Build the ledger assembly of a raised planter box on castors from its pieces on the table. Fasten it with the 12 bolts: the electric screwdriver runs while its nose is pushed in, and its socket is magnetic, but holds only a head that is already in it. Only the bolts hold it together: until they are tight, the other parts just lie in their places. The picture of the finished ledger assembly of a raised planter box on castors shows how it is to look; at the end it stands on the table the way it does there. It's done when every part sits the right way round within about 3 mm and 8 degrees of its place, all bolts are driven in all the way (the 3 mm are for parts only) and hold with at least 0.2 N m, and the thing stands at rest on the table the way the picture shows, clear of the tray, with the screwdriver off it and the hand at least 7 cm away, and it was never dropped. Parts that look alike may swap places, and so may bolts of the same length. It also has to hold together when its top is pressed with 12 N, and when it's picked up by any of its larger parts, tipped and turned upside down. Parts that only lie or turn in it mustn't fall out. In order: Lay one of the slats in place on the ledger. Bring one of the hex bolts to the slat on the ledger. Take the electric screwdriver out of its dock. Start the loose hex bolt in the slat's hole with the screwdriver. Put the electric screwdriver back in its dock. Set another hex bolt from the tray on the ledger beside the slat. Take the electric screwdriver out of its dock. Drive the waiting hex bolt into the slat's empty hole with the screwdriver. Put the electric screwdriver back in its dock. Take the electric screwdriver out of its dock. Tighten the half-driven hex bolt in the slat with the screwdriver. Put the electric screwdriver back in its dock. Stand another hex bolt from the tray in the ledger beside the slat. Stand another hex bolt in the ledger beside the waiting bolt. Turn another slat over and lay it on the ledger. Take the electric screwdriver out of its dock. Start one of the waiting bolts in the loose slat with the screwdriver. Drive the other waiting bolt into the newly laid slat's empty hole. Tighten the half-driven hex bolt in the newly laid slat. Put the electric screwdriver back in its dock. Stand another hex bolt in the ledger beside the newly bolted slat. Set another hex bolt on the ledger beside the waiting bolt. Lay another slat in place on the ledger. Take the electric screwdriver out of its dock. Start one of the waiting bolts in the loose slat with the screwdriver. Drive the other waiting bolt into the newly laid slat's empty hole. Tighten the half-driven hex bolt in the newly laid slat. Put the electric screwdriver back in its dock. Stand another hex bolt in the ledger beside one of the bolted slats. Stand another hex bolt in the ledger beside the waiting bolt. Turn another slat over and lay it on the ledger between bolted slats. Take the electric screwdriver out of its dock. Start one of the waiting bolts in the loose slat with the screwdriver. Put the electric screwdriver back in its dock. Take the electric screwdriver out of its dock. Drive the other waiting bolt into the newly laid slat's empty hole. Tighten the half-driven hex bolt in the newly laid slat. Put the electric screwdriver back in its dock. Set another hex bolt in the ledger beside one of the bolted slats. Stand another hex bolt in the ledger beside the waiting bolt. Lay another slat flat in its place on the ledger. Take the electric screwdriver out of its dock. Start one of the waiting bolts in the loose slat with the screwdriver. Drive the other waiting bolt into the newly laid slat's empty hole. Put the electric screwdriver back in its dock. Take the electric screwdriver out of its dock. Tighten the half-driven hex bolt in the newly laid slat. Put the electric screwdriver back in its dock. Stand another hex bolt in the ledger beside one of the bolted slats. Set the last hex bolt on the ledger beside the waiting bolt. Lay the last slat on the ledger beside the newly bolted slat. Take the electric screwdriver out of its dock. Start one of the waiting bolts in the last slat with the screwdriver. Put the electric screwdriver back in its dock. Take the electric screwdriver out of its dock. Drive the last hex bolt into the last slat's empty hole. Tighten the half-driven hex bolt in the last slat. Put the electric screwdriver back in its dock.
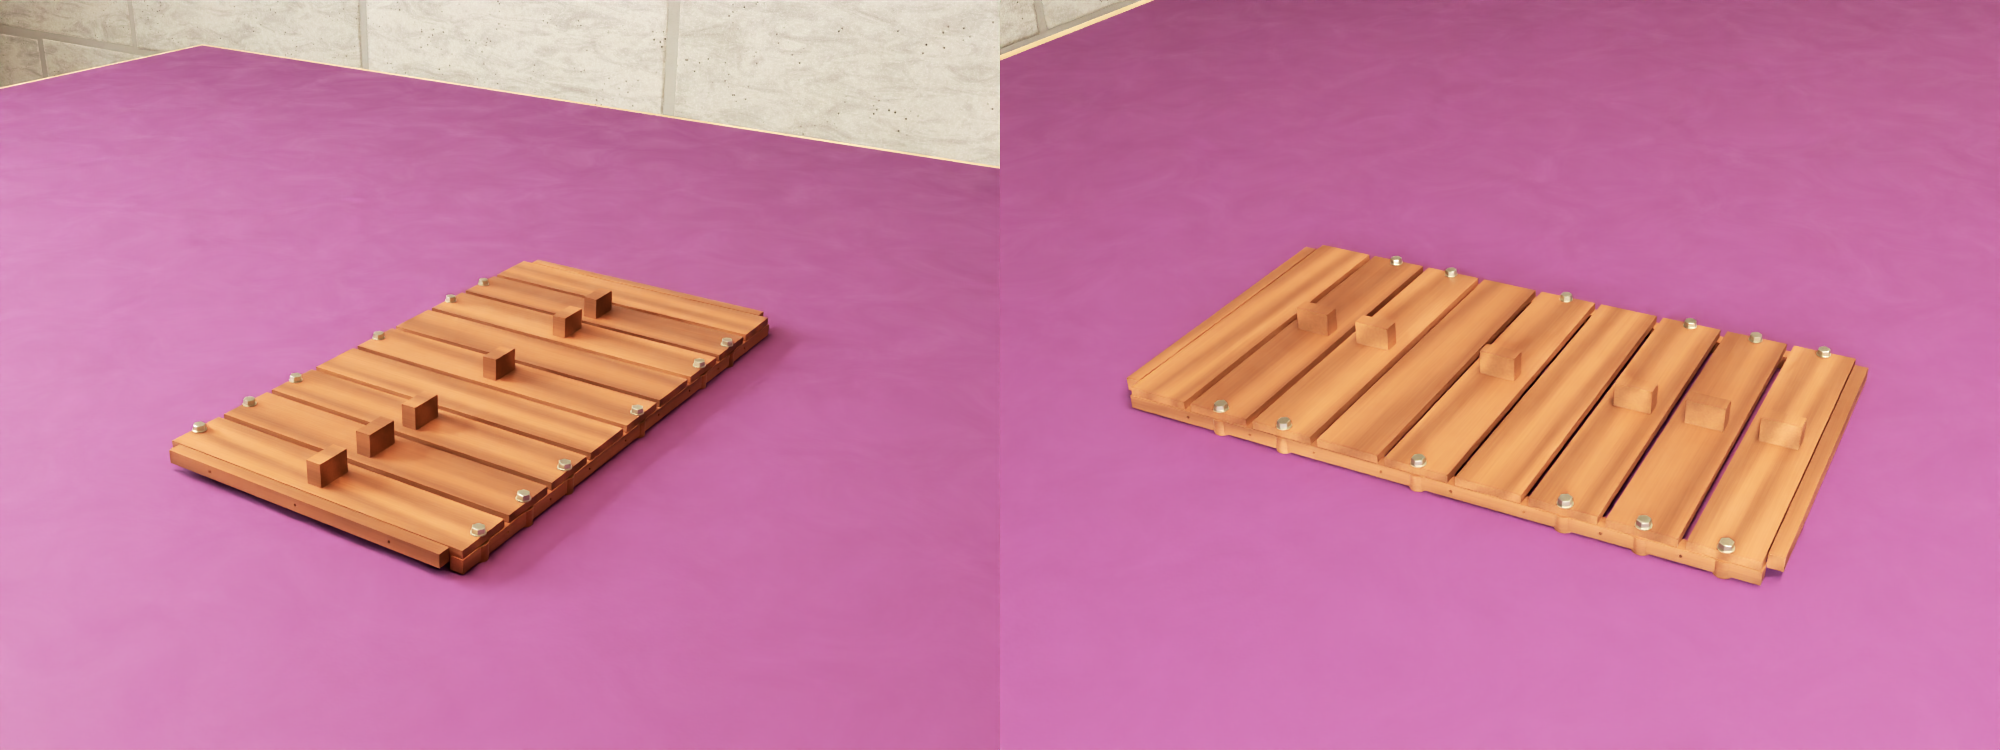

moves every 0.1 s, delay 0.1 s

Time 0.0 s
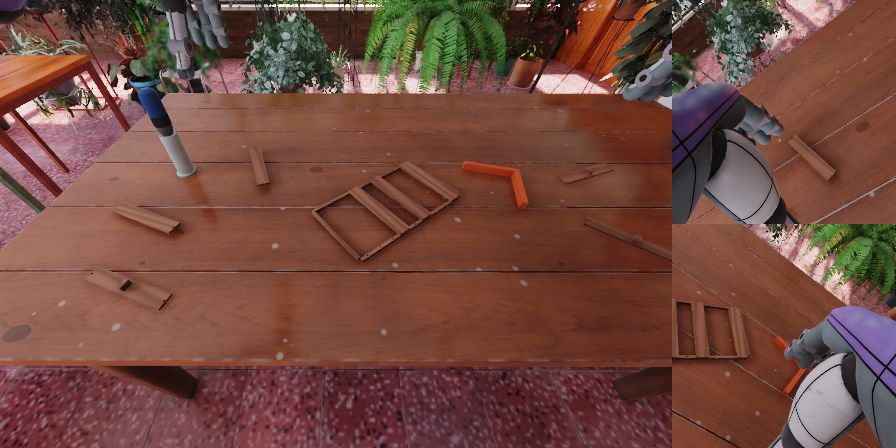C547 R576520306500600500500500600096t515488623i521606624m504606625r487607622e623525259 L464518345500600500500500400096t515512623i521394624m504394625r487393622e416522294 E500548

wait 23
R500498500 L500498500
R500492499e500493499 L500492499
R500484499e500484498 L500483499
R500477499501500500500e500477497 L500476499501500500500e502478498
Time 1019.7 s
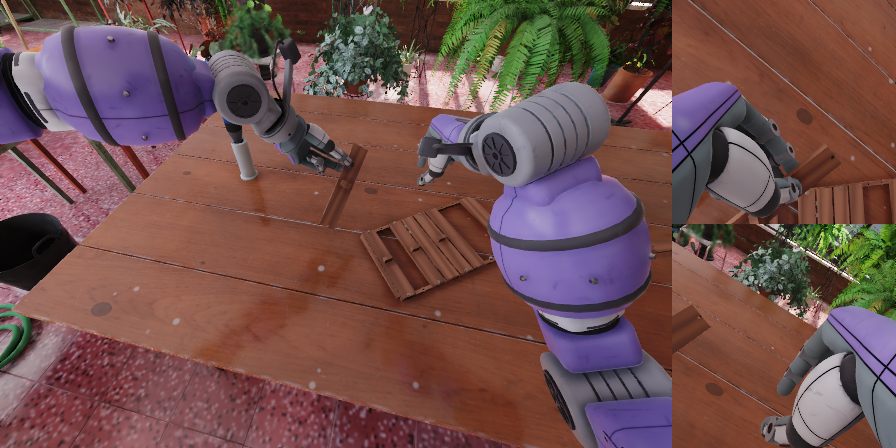C550 R538565344486595527509474596011t515528624i515565625m507543574r490541566e576580265 L509572356587547489529430435000t516460623i522444625m506447625r490457555e411522304 E513550

R483482497501495504500e504489514 L526495499488489492500
R491487499501497502500 L526489500489489491500i500505498
L523494500490489492500
L517495500492491494500
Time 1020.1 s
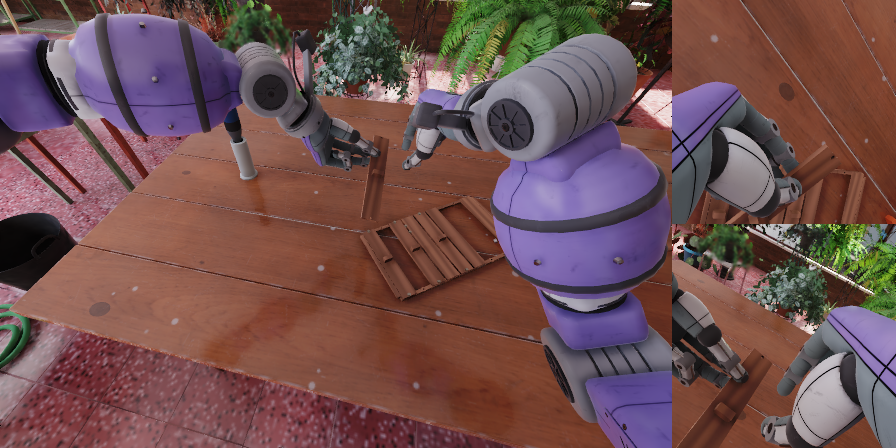C550 R531557343480594527504473596011t515528624i515565625m507543574r490541566e576574271 L519567356593536496529418451000t516460623i523444625m506447625r490457555e417520308 E513550

L512496500494494496500
L506498500497497498500
L502499500m500507496
hold
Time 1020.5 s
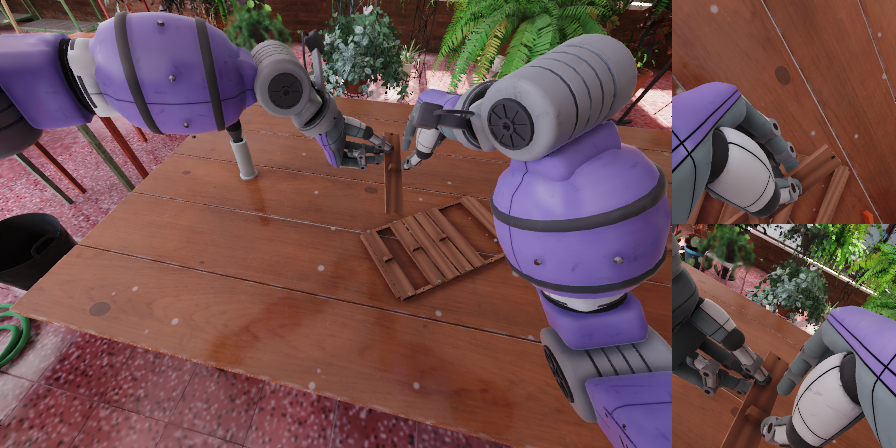C550 R531557343480594527504473596011t515528624i515565625m507543574r490541566e576574271 L525566356596529502528412462000t516460623i523444625m506447625r490457555e421520309 E513550

hold
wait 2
Lt500489496
hold
hold
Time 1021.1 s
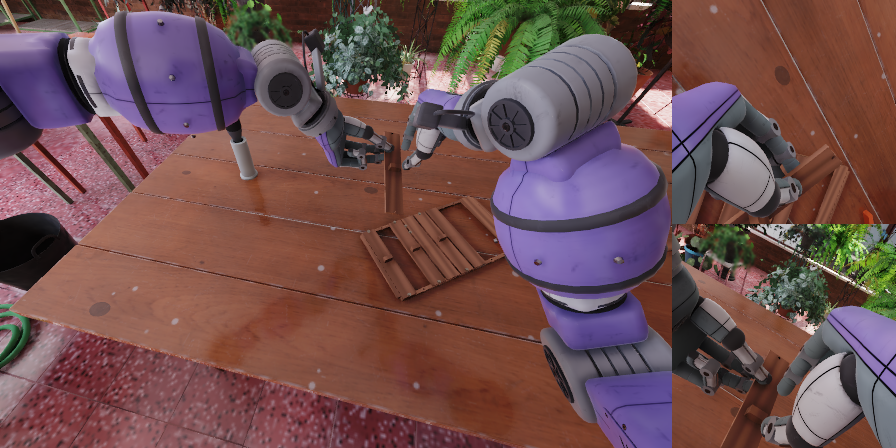C550 R531557343480594527504473596011t515528624i515565625m507543574r490541566e576574271 L525565356596529502528412461000t516460623i523444625m507447624r490457555e421520309 E513550

Lm499506497
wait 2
R499502501
R498504501499501500500
R497505501t500501500
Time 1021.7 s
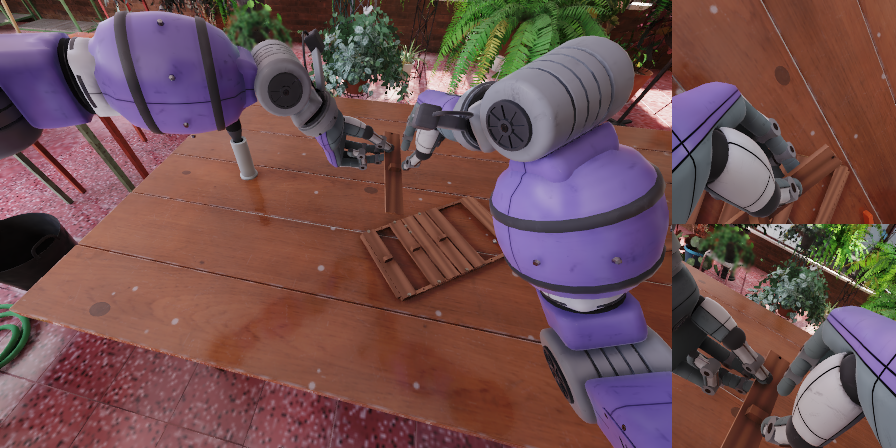C550 R531558343480594527504473596011t515528624i515565625m507543574r490541566e576575270 L525565356596529502528412461000t516460623i523444625m506447625r490457555e421520309 E513550

R497505502
R498505502
R498506502500500501500i500499500
R498506501t500504499i501496499r500500499
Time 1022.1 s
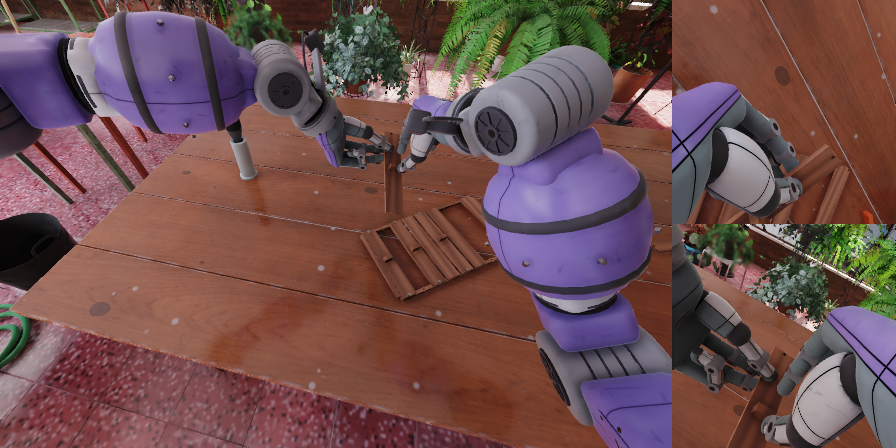C550 R530560343480594526505474596011t515529624i515565625m507543574r490541566e575575270 L525565356596529502528412461000t516460623i523444625m506447625r490457555e421520309 E513550

R498505501t500508498i501492498m500500497r500500497
R499505501499501500500t500499500i500500501m499500500r500499500
R499505502i499503501r500500501
R499505502
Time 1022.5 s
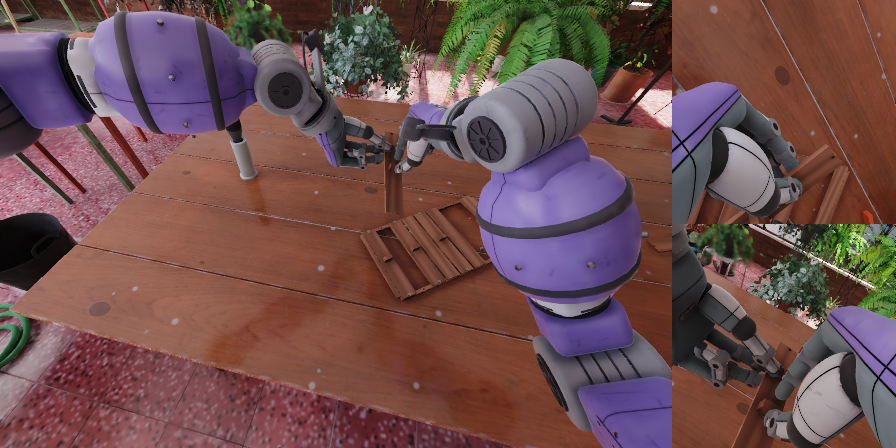C550 R529562344480595526506475597005t515532623i516562625m506543573r490540565e574576269 L525565356596529502528412461000t516460623i523444625m506447625r490457555e421520309 E513550

R498505502500500501500t500499501m500500501
R499505501
R499505501
R499505501
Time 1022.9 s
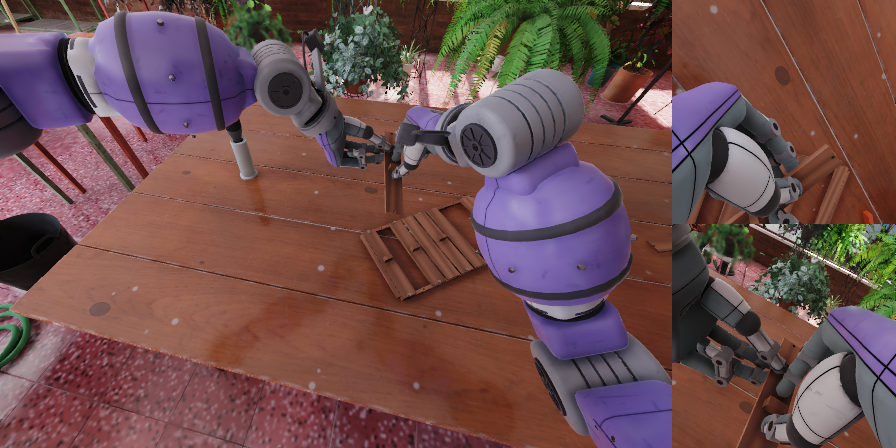C550 R529564345479594526506475597009t515529625i515564625m506543574r490540566e574577269 L525565356596529502528412461000t516460623i523444625m506447625r490457555e421520309 E513550

R499505502
R499503501 Lm499507496
R500500500
Lt501489496
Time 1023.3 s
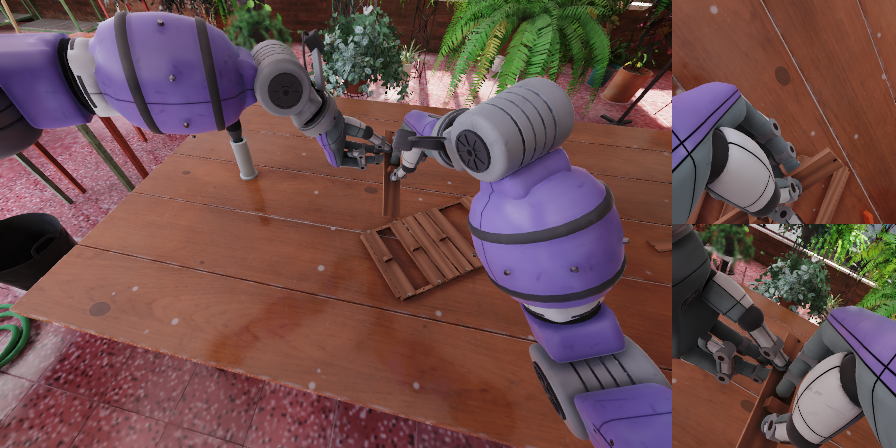C550 R528566345479594526506475597009t515530625i515564625m506543574r490540566e574578268 L525565356596529502528412461000t516459623i523445625m506446625r490457555e421520309 E513550

Lm500508496
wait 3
Rt500501500
Rt500503499i500499500
Rt500507498i501494499m500500499r500500499
Rt500510497i501491497m500500497r500500497
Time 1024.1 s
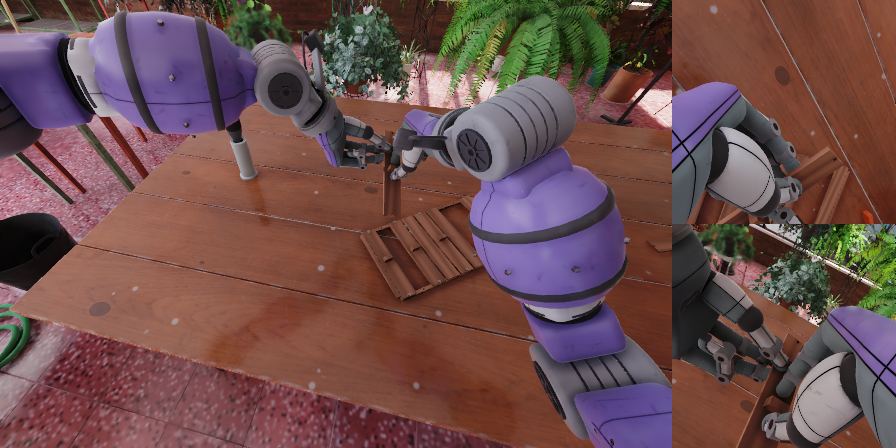C550 R529566345479594526506475597008t515531624i515564625m506543574r490540566e574578268 L525565356596529502528412461000t516460623i523445625m507446625r490457555e421520309 E513550

R499500500t501510497i502491497
Ri501494498m500500497r500500497
Rm500500497r500500497
Rt500505499m500500497
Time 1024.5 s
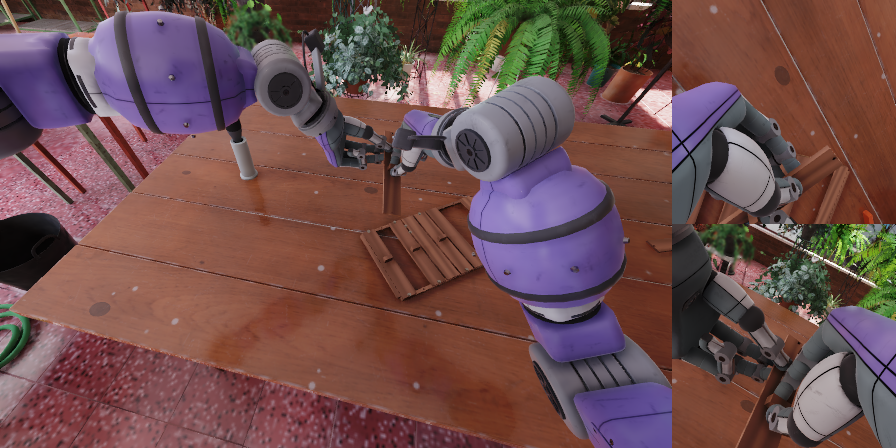C550 R528566345479594526506475597000t516538622i517557623m506544571r490541563e574578268 L525565356596529502528412461000t516460623i523445625m507446624r490457555e421520309 E513550

Rm500500497r500500497
Rm500500497
R500501500t501506498i501494498m500500497r500501497
Rm500500497
Rm500500497r500501498
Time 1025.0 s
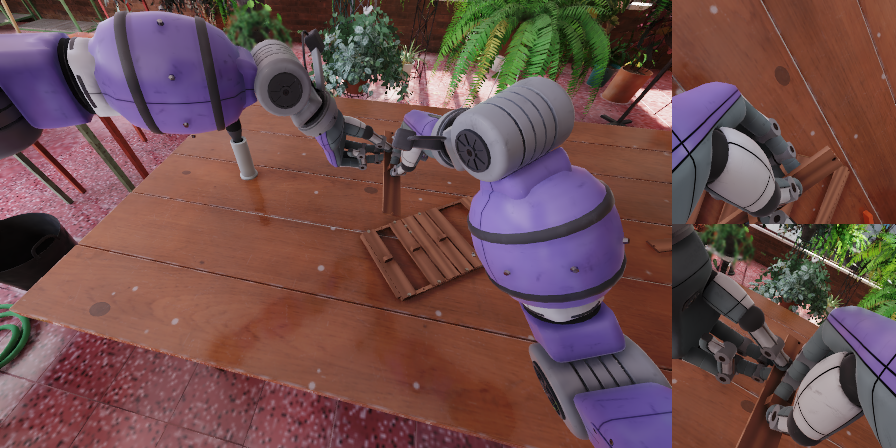C550 R528566345479594526506475597000t516538623i516557624m506544566r490541558e574578268 L525565356596529502528412461000t516460623i523445625m507446624r490457555e421520309 E513550

Rr500501498
Rm500501498
Rr499501499
Lt501489496
hold
Lt501490496i499504499m499506497
Lt500496499i500502500m500503499
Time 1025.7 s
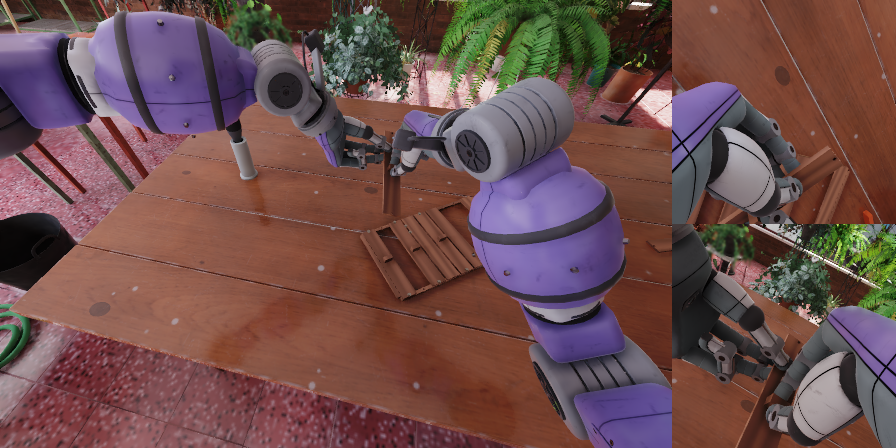C550 R528566345479594526506475597000t516538623i516557624m506545563r489543556e574578268 L525565356596529502528412461000t517460623i523445625m507446624r490457555e421520309 E513550

Lt500501500i500499500m500499500
hold
Lt500502500i500498500m500498500
Lt500502500i500498500m500498500
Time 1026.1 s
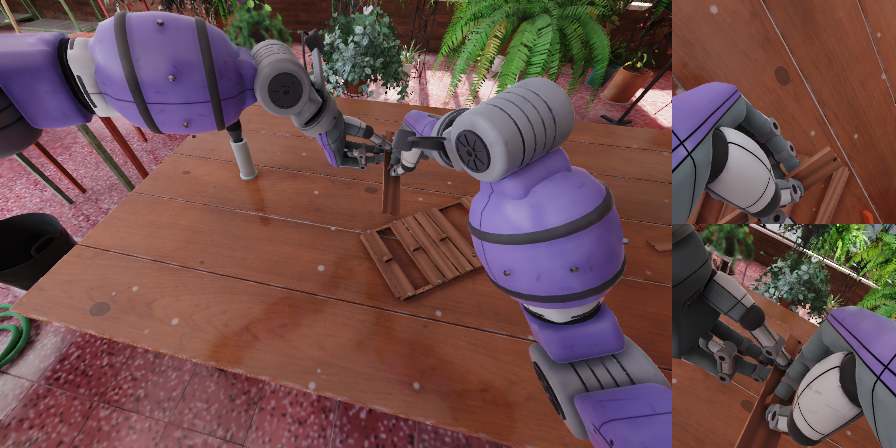C550 R528566345479594526506475597000t516538623i516557624m506545563r489543556e574578268 L525565356596529502528412461002t517461624i524443625m507445625r490457555e421520309 E513550

Lt500503500i500497500m500497500
hold
hold
Lt499502500i500499500m500497500r500502504
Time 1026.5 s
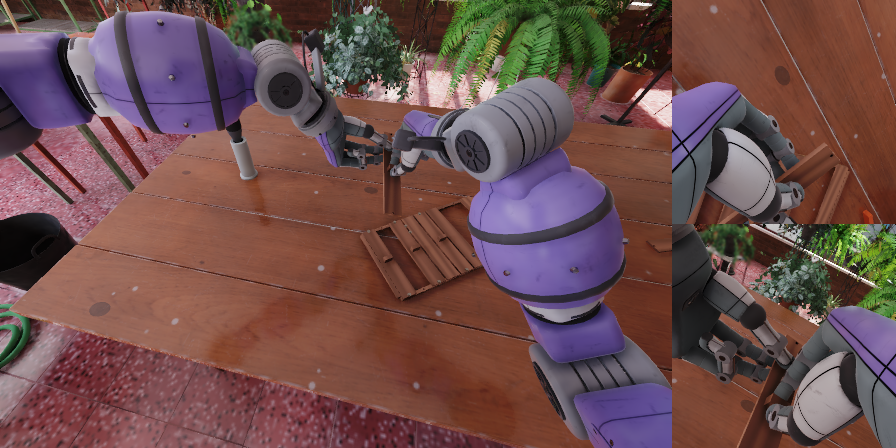C550 R528566345479594526506475597000t516538623i516557624m506545563r489543556e574578268 L525565356596529502528412461008t516464623i523440625m507442625r490457555e421520309 E513550

Lt499503500i500499500m500497500r500501505
Lt499509501i500493500m500492500r500500506
Lt499510501i500491500m500491500r500501506
hold
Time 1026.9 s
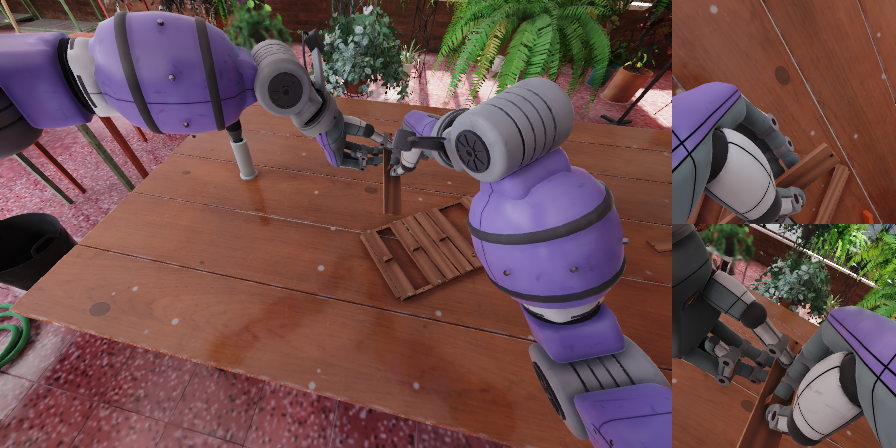C550 R528566345479594526506475597000t516538623i516557624m506545563r489543556e574578268 L525565356596529502528412461019t515470624i524436625m507436625r490458561e421520309 E513550

Lr500501504
hold
Lr500500501
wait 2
L495499500
L488497500
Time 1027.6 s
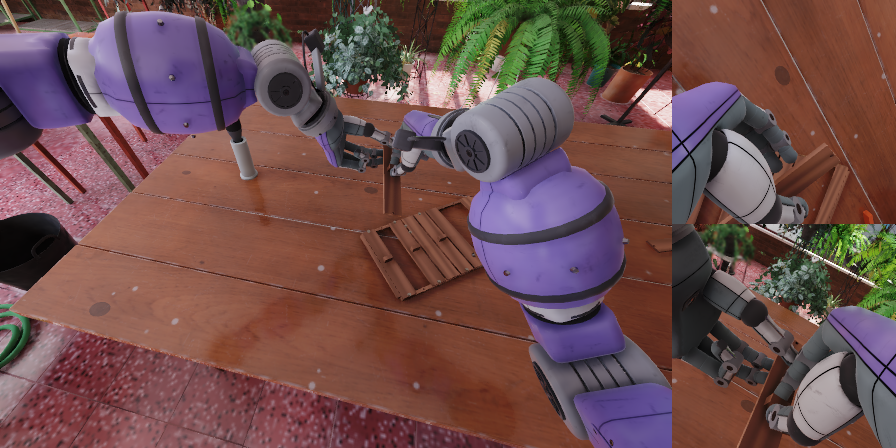C550 R528566345479594526506475597000t516538623i516557624m506545563r489543556e574578268 L525565356596529502528412462030t515476624i524431625m507431625r490459566e421520309 E513550

L483495500
L481494499
L482494499
L485495500
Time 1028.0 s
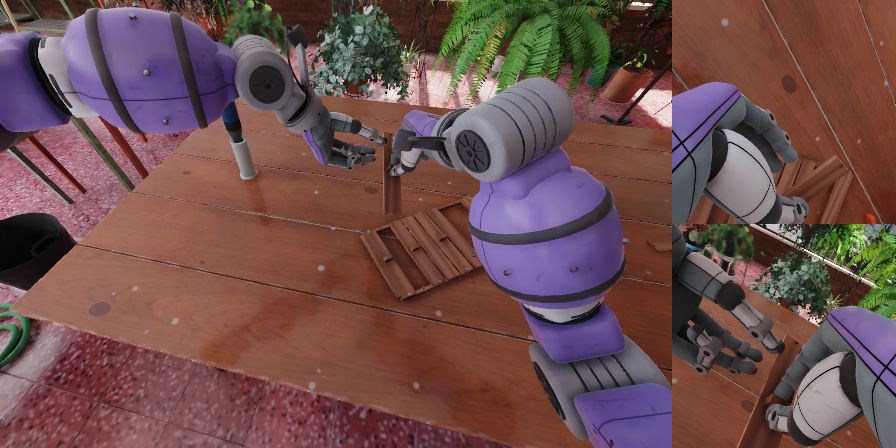C550 R528566345479594526506475597000t516538623i516557624m506545563r489543556e574578268 L518564356596529503528412462030t515476624i524431625m507431625r490459566e416520307 E513550

L491497500
hold
hold
L500501500
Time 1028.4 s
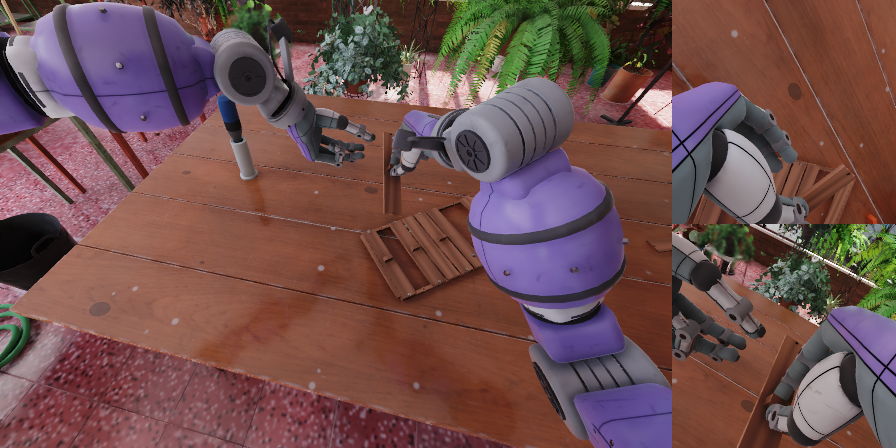C550 R528566345479594526506475597000t516538623i516557624m506545563r489543556e574578268 L514562356596529502528412461030t515476624i524431625m507431625r490459566e412520305 E513550

hold
hold
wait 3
R500497500499500499500t500504499i500496499
R501493498499499499500t500503499i500497499
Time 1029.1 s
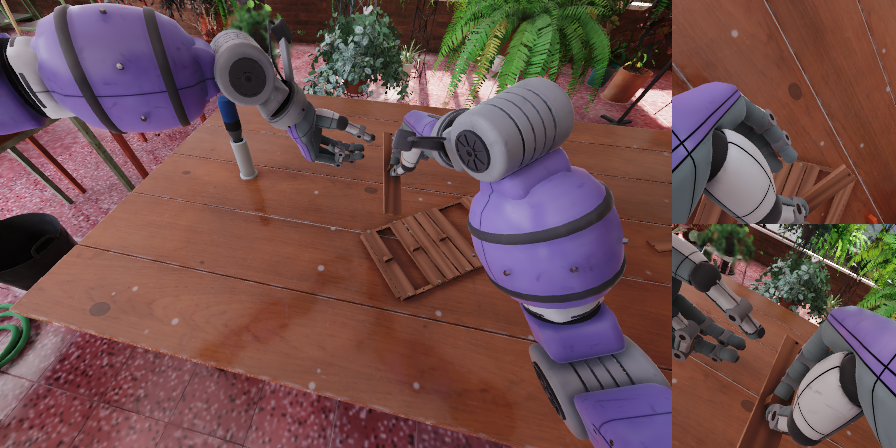C550 R528566345479594526506475597000t516538623i516557624m506545563r489543556e574578268 L514562356596529502528412462030t515476624i524431625m507431625r490459566e412520305 E513550

R503502495498496497500i500498500
R506521491496491495500t500502500m500500501
R508536488494488493500r500500501
R507541487494487492500
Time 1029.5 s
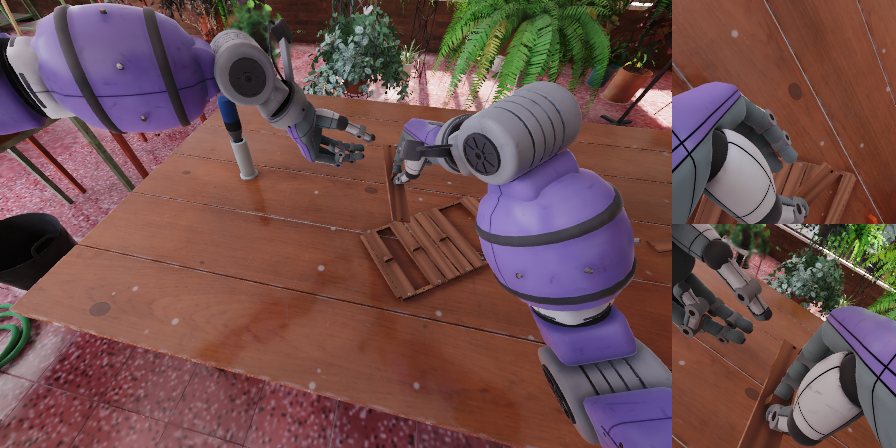C550 R530571342483597519496480598000t515538623i516558624m506545563r489543556e576578267 L514562356596529502528412461030t515476624i524431625m507431625r490459566e413520305 E513550

R506542487494487492500m500500501r501499502
R507543486493487492500m500500502
R508541486494487493500
R508539487494487493500r500500501
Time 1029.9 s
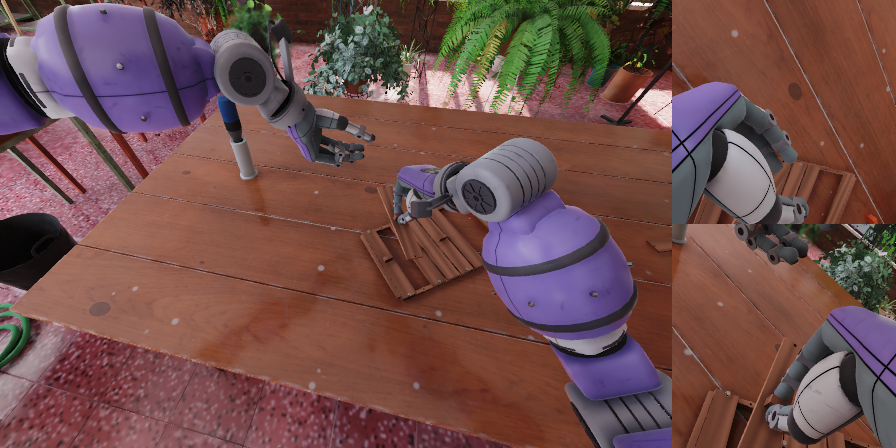C550 R534589336492599508475491596000t515538623i516558624m506545565r490542558e582581259 L514562356596529502528412462030t515476624i524431625m507431625r490459566e412520305 E513550

R507535489495489494500
R507527491496492495500
R504516494498495497500
R502506498499498499500m500500501
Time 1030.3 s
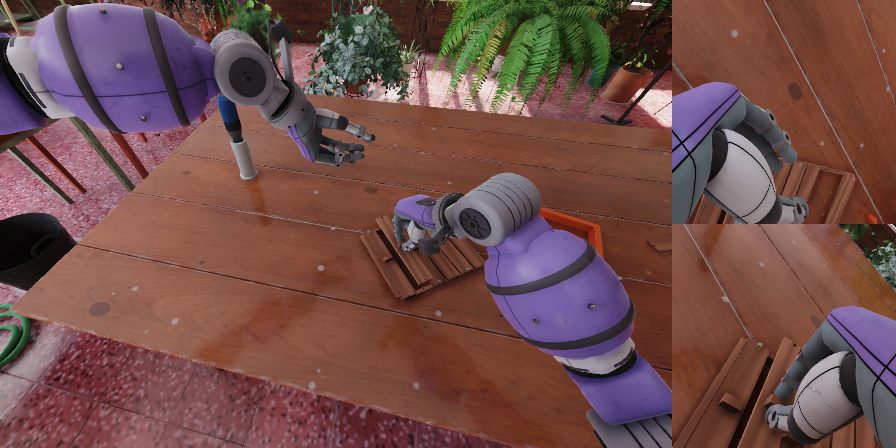C550 R536601331499600501462499592000t515538623i516558624m506545565r490542558e586583253 L514562356596529502528412462030t515476624i524431625m507431625r490459566e412520305 E513550

hold
hold
R500500500
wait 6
R500502499
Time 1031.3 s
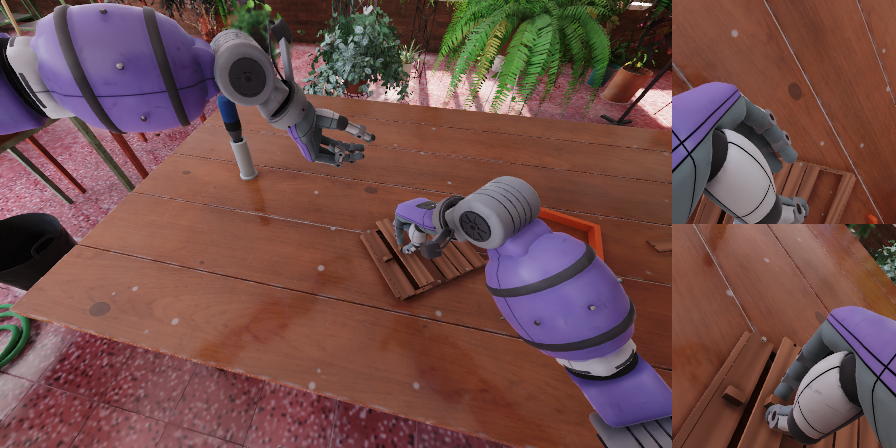C550 R537603331500600500460500592000t515538623i516558624m507545566r490542558e587583252 L514562356596529502528412462030t515476624i524431625m507431625r490459566e412520305 E513550

R501504499501501500500
R501505499
R500506499
R500506500
